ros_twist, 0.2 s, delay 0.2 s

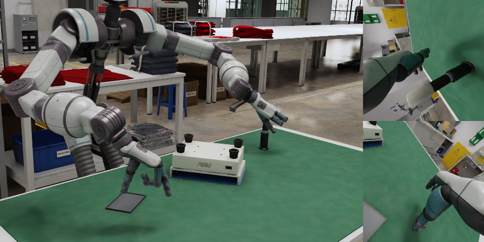R 813 -480 125, 0 0 -100, 82 57 0, 85, tips 21 -14 152, 22 129 153, 8 54 93. L 711 505 165, -2 87 -49, -97 9 21, 0, tips 83 -118 99, 32 -92 126, 7 -96 133. Base. Camera 1757 -1418 715, -63 73 -26, 75 66 3

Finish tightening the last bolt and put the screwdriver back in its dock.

finished: true
